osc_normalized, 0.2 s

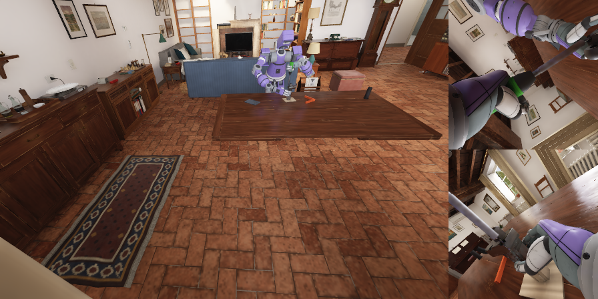R 653 27 853, -22 94 -26, 97 23 1, 30, tips 15 24 124, 21 68 125, 5 69 125, -12 68 122. L 697 -5 1077, 96 -26 -10, 27 96 8, 0, tips 14 -39 123, 18 -47 124, 6 -40 76, -10 -38 73. Base. Camera 2652 -482 1571, -80 -9 -59, -7 100 -5

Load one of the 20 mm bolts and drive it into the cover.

[0.000, 0.000, 0.000, 0.000, 0.000, 0.000, 0.69, 0.000, 0.000, 0.000, 0.000, 0.000, 0.000, 0.000, 0.000, 0.000, 0.000, 0.000, 0.000, 0.000, -0.001, -0.017, 0.000, 0.000, 0.000, 1.00, 0.000, 0.000, 0.000, 0.000, 0.000, 0.000, 0.000, 0.000, 0.000, 0.000, 0.000, 0.000, 0.000, 0.000, 0.000]
